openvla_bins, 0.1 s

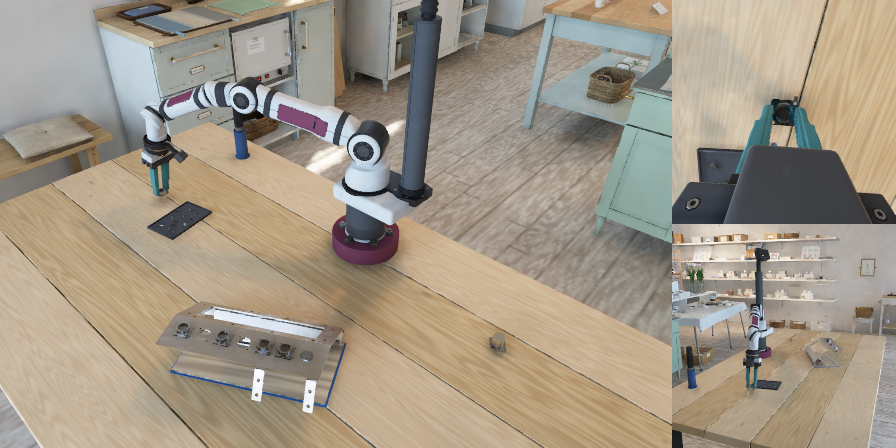R -498 -101 1510, -16 73 67, 56 -49 67, 24. Camera 850, 0 -81 -59

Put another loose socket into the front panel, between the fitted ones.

131 126 114 128 124 121 50
